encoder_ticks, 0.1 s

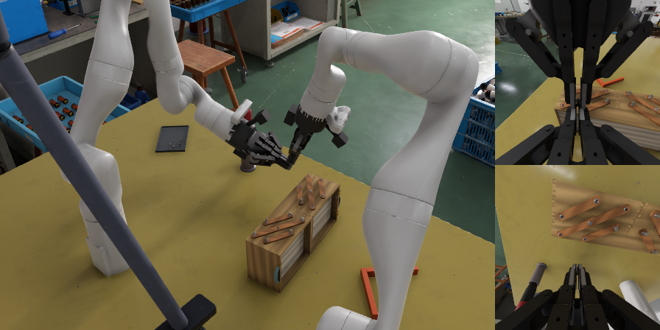R joints 15 44 -43 74 12 62 59, 461 89 214, -11 31 -94, -94 -34 0, 6. L joints -12 35 -4 134 -95 60 -13, 451 116 186, 31 -84 -44, -94 -35 1, 3. Camera -348 -544 945, 57 56 -60, 68 -73 -4
2213,2544,1561,2895,2187,2754,2715,6,1913,2446,2001,3574,963,2730,1904,3

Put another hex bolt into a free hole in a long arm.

2213,2544,1561,2896,2187,2753,2715,3,1913,2446,2001,3574,963,2730,1904,27
